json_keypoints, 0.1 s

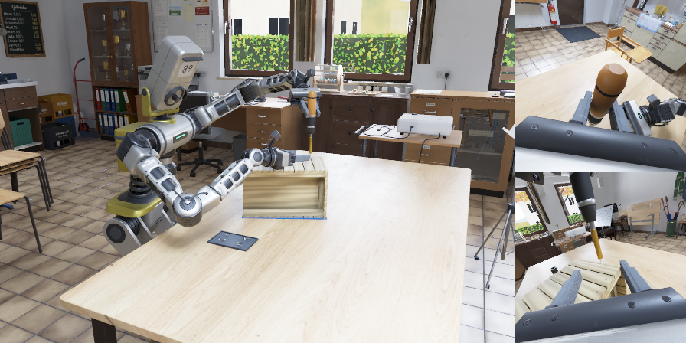R 555 62 254, 63 77 -11, 78 -63 0, 70. L 593 92 405, 44 -74 -51, -86 -51 0, 30. Base. Camera 846 -1460 662, -27 92 -29, 96 28 0
{"right": {"points": [480.0, -30.5, 267.1, 520.6, 90.3, 253.7, 590.1, 33.7, 253.6]}, "left": {"points": [540.9, 181.6, 466.5, 571.5, 79.8, 405.4, 614.7, 105.1, 405.4]}, "base": [0.0, 0.0, 0.000]}

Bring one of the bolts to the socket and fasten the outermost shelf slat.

{"right": {"points": [474.5, -37.1, 267.1, 514.9, 83.8, 253.8, 584.5, 27.3, 253.5]}, "left": {"points": [541.8, 180.5, 446.4, 585.2, 86.2, 385.4, 602.8, 96.5, 385.4]}, "base": [-0.1, 0.1, 0.000]}
